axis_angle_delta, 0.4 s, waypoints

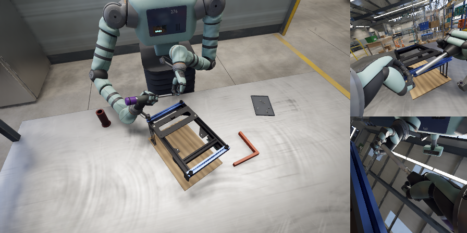R 465 -126 224, 72 57 38, -61 28 74, 0, tips 31 55 85, 16 28 62, 5 27 61. L 387 -31 157, 36 -45 -82, -91 -38 -18, 0, tips 15 -34 90, 16 -45 91, 6 -37 56. Base. Camera 993 -133 744, -63 10 -77, 20 98 -4

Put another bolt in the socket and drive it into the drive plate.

right position: 0.1 0.5 -0.2; rotation: -0.84 0.55 0.01 0.3; thumb: -0.2 0.5 -0.3; index: 0.2 0.9 -1.6; middle: -0.1 1.2 -1.4
left position: 0.0 0.0 0.0; thumb: 0.0 -0.1 -0.1; index: 0.0 0.1 -0.1; middle: 0.0 0.0 0.0
base: 0.0 0.0 0.0
